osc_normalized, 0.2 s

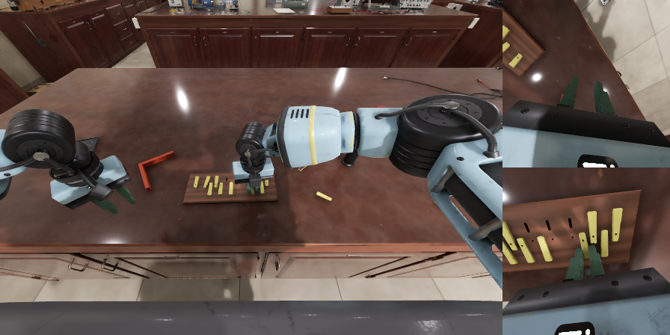R 514 -5 25, 0 0 -100, 16 -99 0, 12. L 410 321 122, 0 0 -100, -64 77 0, 30. Base. Head 0 50. Camera 205 0 505, 64 0 -77, 0 -100 0

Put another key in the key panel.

[0.000, 0.000, 0.000, 0.000, 0.000, 0.000, 0.51, 0.000, 0.000, 0.000, 0.000, 0.000, 0.000, 0.45, 0.000, 0.000, 0.000, 0.000, 0.000]
